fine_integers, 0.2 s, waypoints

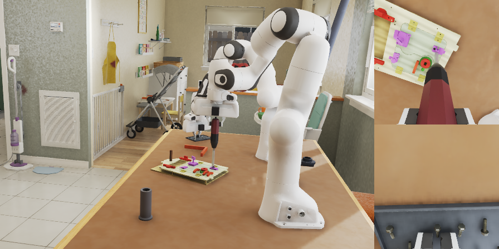R 494 -635 18, 0 0 -100, -70 -71 0, 8. L 333 -2 243, 0 0 -100, -100 0 0, 34. Camera 208 1623 590, 15 -96 -22, -99 -16 4
49412,-63545,1764,29056,-11916,-67,791,33277,-207,24296,22213,-22180,70,3419

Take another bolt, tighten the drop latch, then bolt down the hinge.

49424,-63584,1612,29055,-11917,-62,1860,33243,-154,24115,22264,-22217,9,0
